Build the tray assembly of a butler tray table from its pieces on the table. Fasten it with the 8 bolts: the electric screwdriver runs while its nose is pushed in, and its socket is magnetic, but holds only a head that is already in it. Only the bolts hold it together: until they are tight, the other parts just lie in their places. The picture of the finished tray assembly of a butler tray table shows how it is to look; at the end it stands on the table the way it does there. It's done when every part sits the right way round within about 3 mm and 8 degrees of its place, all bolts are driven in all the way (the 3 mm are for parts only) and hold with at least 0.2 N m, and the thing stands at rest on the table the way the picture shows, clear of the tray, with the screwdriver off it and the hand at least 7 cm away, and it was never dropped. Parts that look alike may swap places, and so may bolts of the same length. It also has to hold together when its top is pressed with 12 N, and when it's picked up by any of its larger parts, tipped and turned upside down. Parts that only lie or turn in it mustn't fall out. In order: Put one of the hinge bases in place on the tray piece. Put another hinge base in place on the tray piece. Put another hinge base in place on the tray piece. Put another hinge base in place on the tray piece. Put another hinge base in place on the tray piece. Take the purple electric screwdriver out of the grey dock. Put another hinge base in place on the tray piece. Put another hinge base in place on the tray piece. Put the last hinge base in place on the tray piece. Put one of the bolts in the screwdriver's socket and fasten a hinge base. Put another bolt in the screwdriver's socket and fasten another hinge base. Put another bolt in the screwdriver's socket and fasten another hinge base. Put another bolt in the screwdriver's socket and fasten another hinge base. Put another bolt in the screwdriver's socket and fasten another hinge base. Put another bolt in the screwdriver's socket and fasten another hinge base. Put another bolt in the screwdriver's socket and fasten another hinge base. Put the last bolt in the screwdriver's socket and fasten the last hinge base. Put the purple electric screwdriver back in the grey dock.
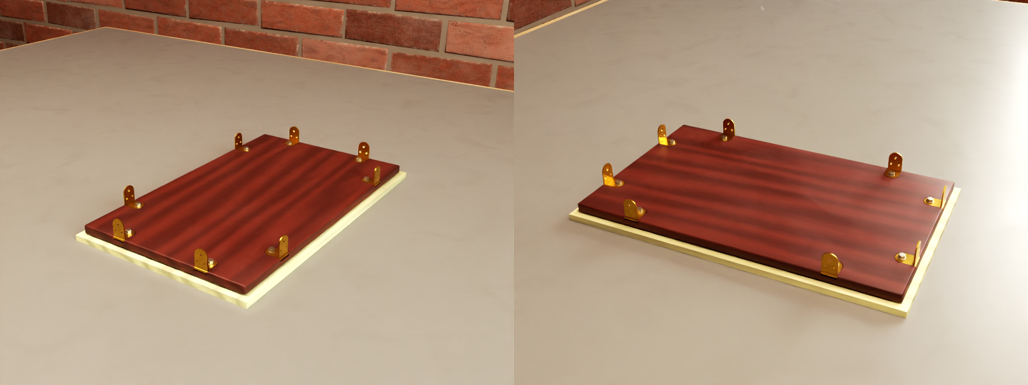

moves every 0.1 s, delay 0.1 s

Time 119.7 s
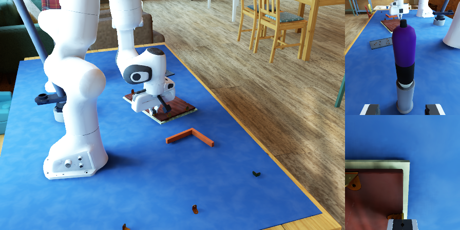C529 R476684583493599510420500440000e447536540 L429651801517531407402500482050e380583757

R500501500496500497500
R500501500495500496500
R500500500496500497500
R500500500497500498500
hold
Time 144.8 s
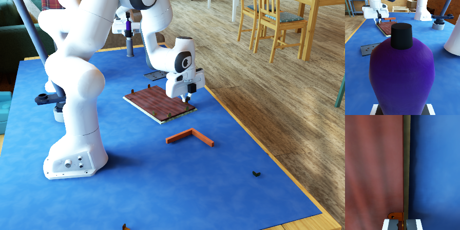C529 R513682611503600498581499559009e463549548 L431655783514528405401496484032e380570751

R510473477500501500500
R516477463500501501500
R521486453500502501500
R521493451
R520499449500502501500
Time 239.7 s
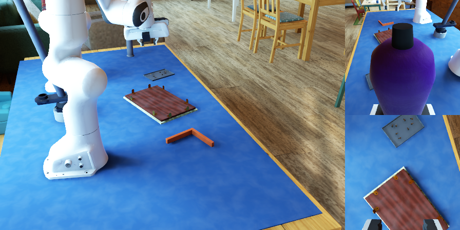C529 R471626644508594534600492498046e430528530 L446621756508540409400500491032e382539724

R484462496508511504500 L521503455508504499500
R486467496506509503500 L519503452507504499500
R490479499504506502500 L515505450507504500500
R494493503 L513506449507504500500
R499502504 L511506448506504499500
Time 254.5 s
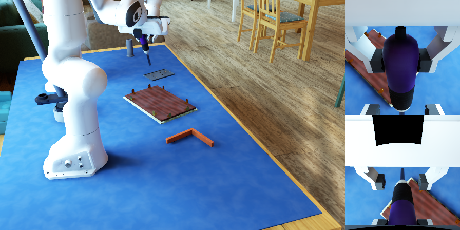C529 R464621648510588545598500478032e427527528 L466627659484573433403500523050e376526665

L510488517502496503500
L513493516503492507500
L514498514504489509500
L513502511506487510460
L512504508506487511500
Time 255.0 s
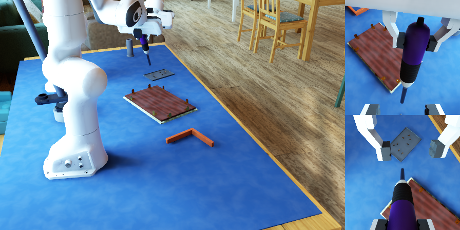C529 R464621648511588545598500478032e427527528 L471621666485574434401493515050e379526670

L511506507506486511500
L512507507506486510500
L512508506506486510500
L512508506506486510500
L512507505506486510500
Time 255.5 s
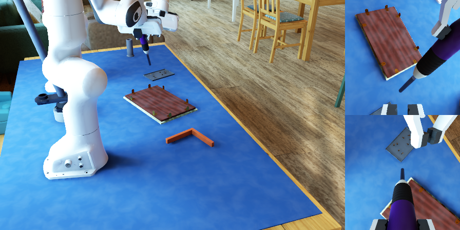C529 R464621648511588545598500478032e427527528 L478625671486578440406471484009e384526676

L513507505506485509500
L513508505506485509500
L512508504506485509500
L512509504506485509500
L512509504506485509500
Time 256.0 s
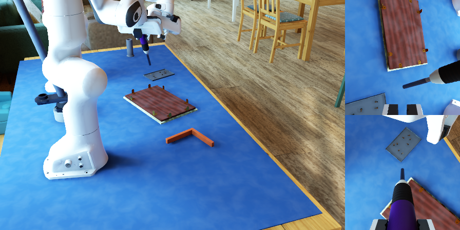C529 R464621648511588545598500478032e427527528 L485629674487583445421458455009e389527684

L511510505505485508500
L511509505505485508500
L511508506506485508500e508505516
L511508506506484508500
L510509505505484508500
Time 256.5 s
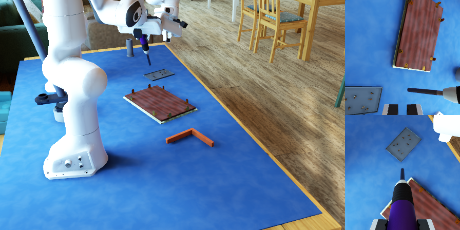C529 R464621648511588545598500478032e427527528 L491634676489586451445453431009e394530691

L510510504505485508500
L510511506505484507500
L509510506505484507500
L508510506506484507500
L507511507506484507500
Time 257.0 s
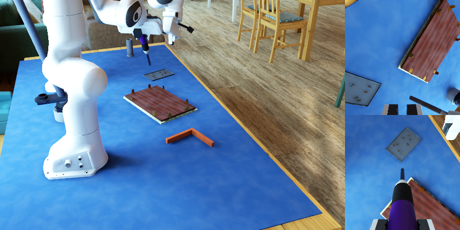C529 R464621648511588545598500478032e427527528 L496638679490589455474454415009e399533697

L507512508505484506500
L506513509505484506500
L505513509505483506500
L503512510505483506500
L502512509505483506500
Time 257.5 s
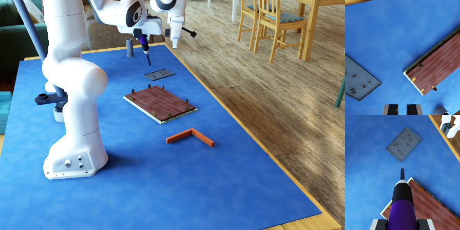C529 R464621648511588545598500478032e427527528 L500645684491592462511463408009e403535699

L501511509505484505500
L499512509505484505500
L498512510505483505500
L496512510505483505500
L494512510505483504500
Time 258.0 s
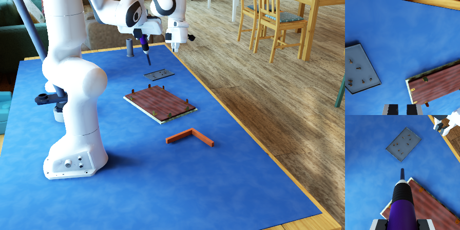C529 R464621648511588545598500478032e427527528 L501652689492595468543474414009e406537700

L493511510505483504500
L493510510505483504500
L493509509505482504500
L492508509505482504500
L492508508504483504500
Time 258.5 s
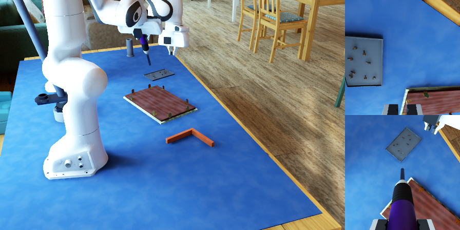C529 R464621648510588545598500478032e427527528 L497658694494597475571486431009e406537699

L492508508504483503500
L491509508505483503500
L491509508505483503500
L490509508504482503500
L491509508504482503500
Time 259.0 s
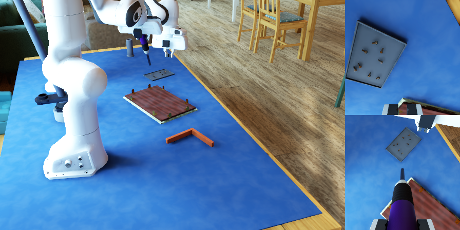C529 R464621648510588545598500478032e427527528 L493662698495598480589495455009e406536697

L491508508504482503500
L490509509504482502500
L489509509505483501500
L489509509504483502500
L491507509504482502500
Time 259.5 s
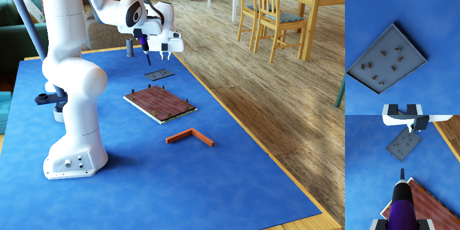C529 R464621648510588545598500478032e427527528 L487667704497599487600502491009e406536696

L492508510504482501500
L492508509504482501500
L491510509504482501500
L492510508504482500500
L492511507504482500500
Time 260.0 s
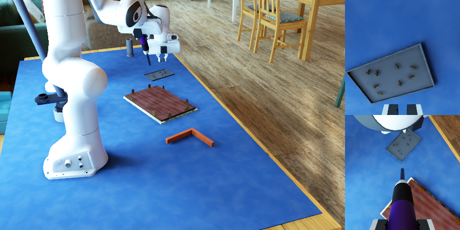C529 R464621648511588545598500478032e427527528 L483671708498600492597504523009e407536695

L492512507504482500500
L492515507504484500500
L492517506503486500500
L495517504502490500500
L497516502501495500500e514508497
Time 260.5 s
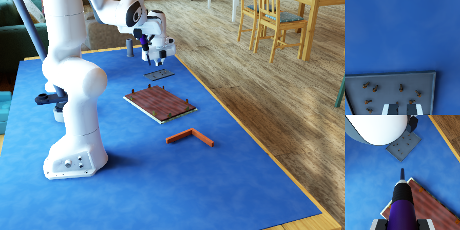C529 R464621648511588545598500478032e427527528 L479679712500600499583501556009e411539695

L499512501
L500508500e508505495
L500504500
L500503499
hold
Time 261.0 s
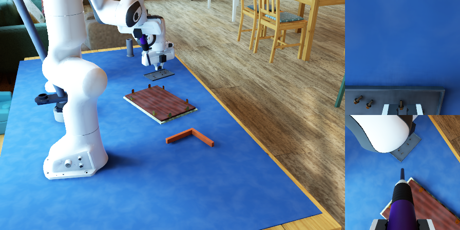C529 R464621648511588545598500478032e427527528 L478685713500600500581500559009e416542693

hold
hold
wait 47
L499502500e502501496
L499504500
L499505500
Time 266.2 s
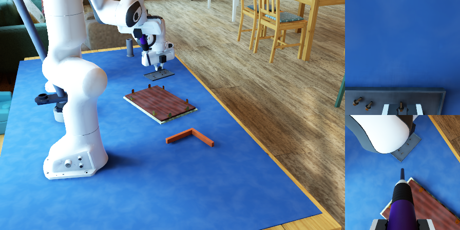C529 R464621648511588545598500478032e427527528 L478685713500600500581500559009e417542693

L500506500e506504496
L500505499
L500504500
L500502501e503502496
L499502500
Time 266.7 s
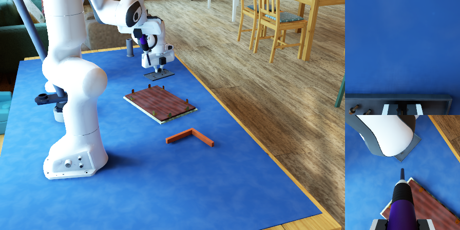C529 R464621648511588545598500478032e427527528 L478688713500600500581500559009e419544691

hold
L500501500
L500501500500500500491
L500500500
hold
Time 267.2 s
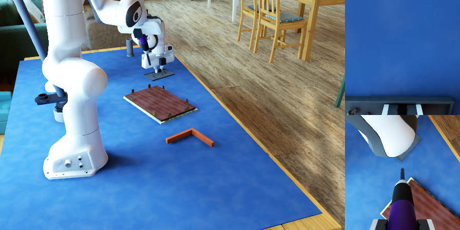C529 R464621648511588545598500478032e427527528 L478689713500600500581500559009e420544691

hold
hold
hold
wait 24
R500499499 L500499500
R499499496 L500495500
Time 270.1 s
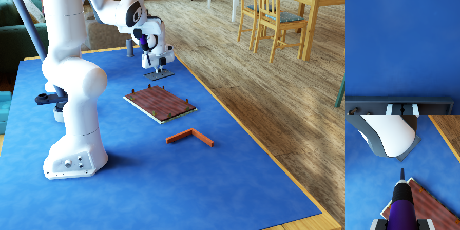C529 R464621648510588545598500478032e427527528 L478689713500600500581500559002e420544691

R499498492500500501500 L499489499
R502498485500498504500 L498480496497500499500
R507499480501497507500 L496473491494500499500
R514502481501495509500 L494473482489500498500
R519503485500494510500 L491478474484501497500
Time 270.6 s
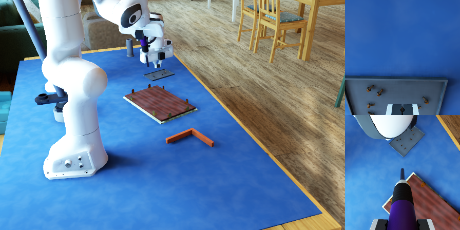C529 R466621641502588547598508482032e424526524 L476679710501600494581502559002e413539690

R521504493501495510500 L489484470481501497500
R518502500501496509500 L489488469481501497500
R510502506500498506500 L488491468481501497500
R502501510 L486492467481501496500
R498501508 L487494467481501496500
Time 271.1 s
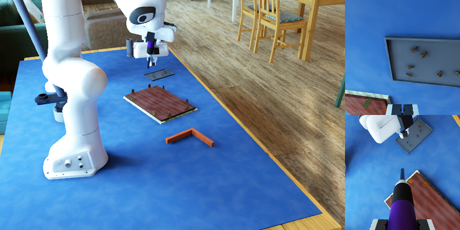C529 R474623640485587547597522490032e429527526 L471672696506594466582515555002e402533691

L489495467481501497500
R501499501501499500500 L490495468481501497500
L492494469482500496500
R500499500 L494495469485500497500
L496496470488501498500
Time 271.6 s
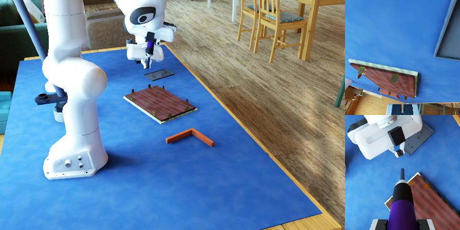C529 R473623642485587547597522490032e430528528 L465669678511577437584526547002e399531691

L499497476493501499500
L502499483
L503499490499500500500
L501500496
hold
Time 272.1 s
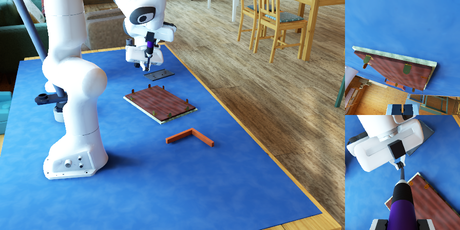C529 R473623642485587547597522490032e430528528 L464668667512569429585530543002e400532689

L500500500
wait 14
L501499499
L502497497
L501495496
L500496497
L500497499
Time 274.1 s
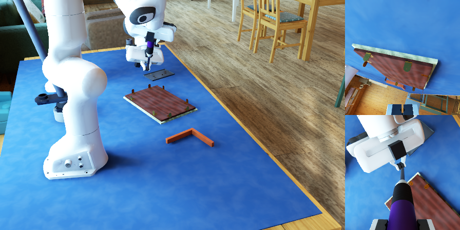C529 R473623642485587547597522490032e430528528 L465667666512569429585530543002e399531689

L500497499
L500497499500500499500
hold
L500499500501502496500
L500499501502505493500
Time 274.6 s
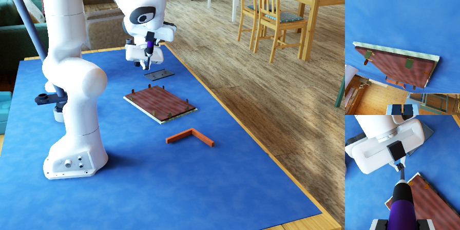C529 R473623642485587547597522490032e430527527 L465665665513569429585529543002e398530688

L501499501503507490500
L502500500503508487500
L503499500504508486500
L503499500504507487500
L503498499503505491500
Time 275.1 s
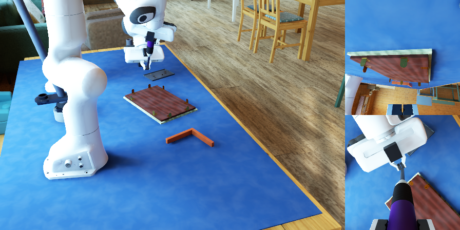C529 R473623642485587547597522490032e430527527 L465666666518570431594509533001e397530687

L501498499
L501496499
L501496499499500500500
hold
hold
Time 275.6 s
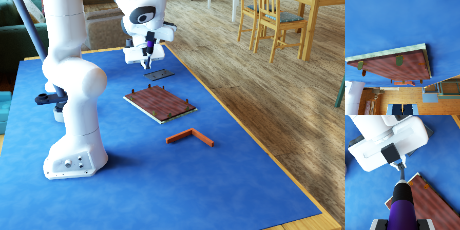C529 R473623642485587547597522490032e429527527 L466665666521570432596500529001e396530686

L500500499
L500501500
L500502500
L500502501
hold
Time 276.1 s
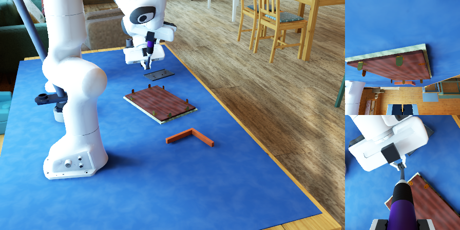C529 R473623642485587547597522490032e430527527 L466665666521570431596500529001e397530686

hold
hold
hold
hold
hold
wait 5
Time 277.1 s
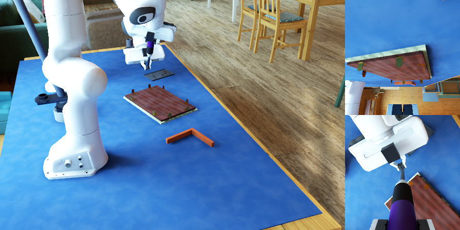C529 R473623642485587547597522490032e430528528 L466665666521569431596500529001e397530687

hold
hold
hold
hold
hold
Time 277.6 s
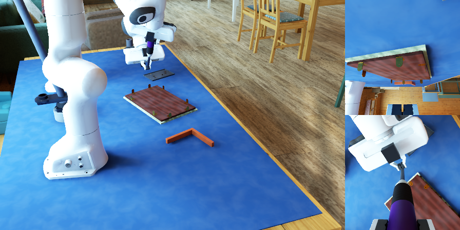C529 R473623642485587547597522490032e430528528 L466665666521569431596500529002e397530687

L500501500500500500514
L500501500500500500508
hold
hold
hold
R501496498 L498498503
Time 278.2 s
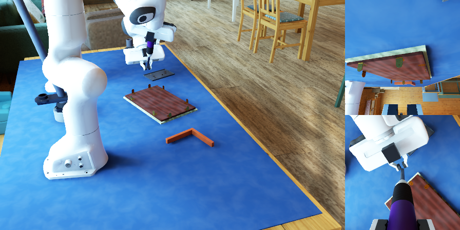C529 R473623642485587547597522490032e430528528 L466666666521569431596500529010e397530687

R501492496 L497497508
R507488489499500500500 L502497516502500501500
R515487481497500499500 L509498523505499503500
R527490472494501498500 L518501523510498505500
R534496465491500497500 L526506519514498506500
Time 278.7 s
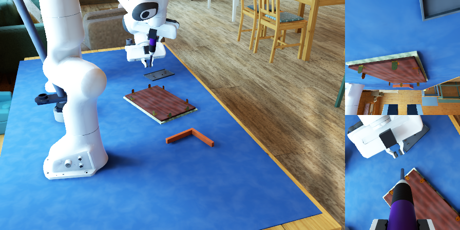C529 R478618636486589544597521489032e427526524 L468665674519573435595501530010e396530688

R537502461489500497500 L530509514516498507500
R535504460488500497500 L531509513517497507500
R528506457488500496500 L528510516518497506500
R521507452488500496500 L522512522518496506500
R509508448488500496500 L512512528518496506500
